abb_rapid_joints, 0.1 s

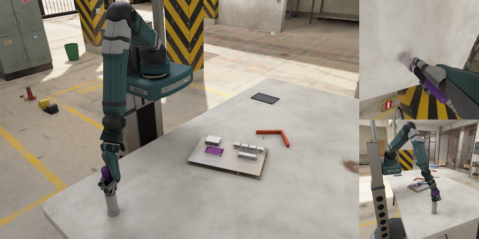R joints 65 47 112 -17 -107, 268 -533 133, -26 -81 -53, 77 16 -62, 0, tips 72 92 79, 22 50 86, 5 43 73. Torso joints 716. Base. Camera 1010 -934 815, -58 66 -48, 77 64 -4
MoveAbsJ [65.0,47.2,112.3,-16.7,-107.0], vmax, fine, tool0;
g_MoveTo 0.0;
Set_thumb [72.4,91.7,78.7];
Set_index [21.9,50.3,85.6];
Set_middle [4.6,43.4,72.8];
Set_torso [716.0];
Set_base [0.0,0.0,0.0];

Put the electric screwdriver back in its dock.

MoveAbsJ [65.0,47.4,112.2,-16.7,-106.9], vmax, fine, tool0;
Set_thumb [72.4,88.7,82.7];
Set_index [21.9,50.3,89.6];
Set_middle [5.6,43.4,69.8];
